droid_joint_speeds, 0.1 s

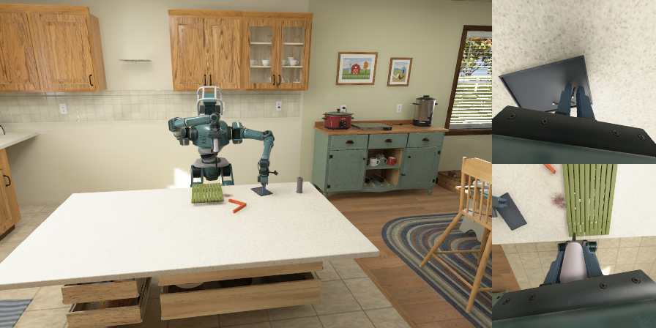R joints 112 9 -86 79 -69 101 -117, 439 17 1075, 0 0 -100, 17 -99 0, 33. L joints 95 39 -123 65 -73 65 -77, 560 334 775, -1 0 -100, 99 -13 -1, 11. Torso joints 322. Base. Camera 2499 -86 1568, -95 14 -29, 15 99 0

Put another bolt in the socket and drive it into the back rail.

[0.00, 0.00, 0.00, 0.00, 0.00, 0.00, 0.00, 0.99, 0.00, 0.00, 0.00, -0.01, 0.01, 0.00, 0.01, 1.00, 0.000, 0.000, 0.000, 0.00]
